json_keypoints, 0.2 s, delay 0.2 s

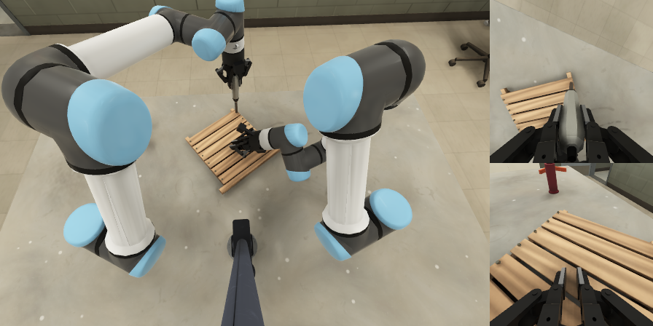R 386 6 52, 30 72 -63, 92 -38 0, 15. L 568 -1 206, 0 -1 -100, 38 -93 1, 27. Camera -98 -3 844, 45 -2 -89, -5 -100 0
{"right": {"points": [350.1, -79.7, 128.2, 369.3, 12.8, 52.2, 401.8, -0.6, 52.2]}, "left": {"points": [567.8, -0.3, 325.8, 576.9, -22.6, 205.9, 559.2, 20.5, 205.6]}}

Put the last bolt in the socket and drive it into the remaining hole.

{"right": {"points": [350.8, -78.9, 125.0, 370.2, 13.0, 48.3, 402.6, -0.4, 48.4]}, "left": {"points": [568.1, -0.3, 321.0, 575.0, -18.2, 201.1, 561.2, 16.0, 200.9]}}
